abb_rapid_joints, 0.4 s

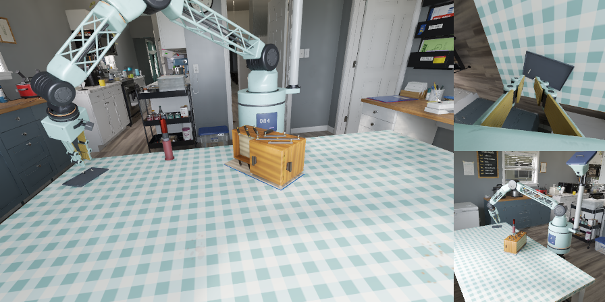R joints 56 64 69 -35 55 70, 439 -885 80, -42 -22 -88, 89 -27 -35, 30. Torso joints 155. Base. Camera 1327 -337 430, -92 7 -39, 10 99 -6
MoveAbsJ [55.9,64.0,69.2,-35.2,55.2,69.8], vmax, fine, tool0;
g_MoveTo 30.1;
Set_torso [155.0];
Set_base [0.0,0.0,0.0];

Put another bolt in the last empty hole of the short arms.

MoveAbsJ [53.1,65.6,69.2,-44.0,58.0,50.1], vmax, fine, tool0;
g_MoveTo 23.9;
